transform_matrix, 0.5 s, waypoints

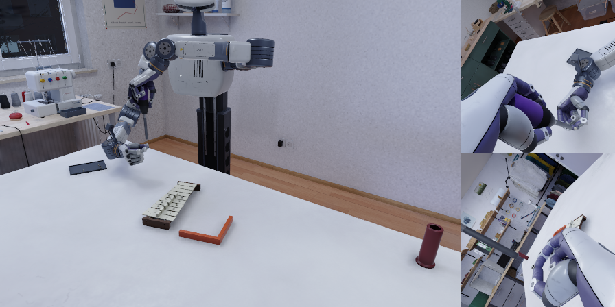R 499 -8 145, -33 93 17, 94 34 0, 0, tips 18 39 106, 19 51 108, 7 45 63, -10 43 56, -22 41 51. L 502 -16 319, 1 1 -100, -49 87 1, 27, tips 15 -23 124, 23 -65 125, 6 -65 125, -10 -44 56, -22 -42 51. Base. Camera 1510 714 617, -87 -33 -38, -36 93 1
right matrix: 0.056 0.941 -0.334 0.499 -0.157 0.338 0.928 -0.008 0.986 0.001 0.167 0.145; gripper: 0.000; thumb: 0.018 0.039 0.106; index: 0.019 0.051 0.108; middle: 0.007 0.045 0.063; ring: -0.010 0.043 0.056; little: -0.022 0.041 0.051
left matrix: -0.870 -0.493 0.008 0.502 -0.493 0.870 0.010 -0.016 -0.012 0.005 -1.000 0.319; gripper: 0.027; thumb: 0.015 -0.023 0.124; index: 0.023 -0.065 0.125; middle: 0.006 -0.065 0.125; ring: -0.010 -0.044 0.056; little: -0.022 -0.042 0.051
base: 0.000 0.000 0.000

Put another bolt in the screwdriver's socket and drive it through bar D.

right matrix: 0.056 0.938 -0.341 0.498 -0.150 0.346 0.926 -0.008 0.987 -0.001 0.160 0.145; thumb: 0.020 0.057 0.094; index: 0.023 0.034 0.095; ring: -0.010 0.044 0.056
left matrix: -0.863 -0.506 0.008 0.499 -0.505 0.863 0.010 -0.015 -0.012 0.005 -1.000 0.297; gripper: 0.012; thumb: 0.018 -0.058 0.111; index: 0.021 -0.049 0.119; middle: 0.006 -0.052 0.120; little: -0.021 -0.042 0.051
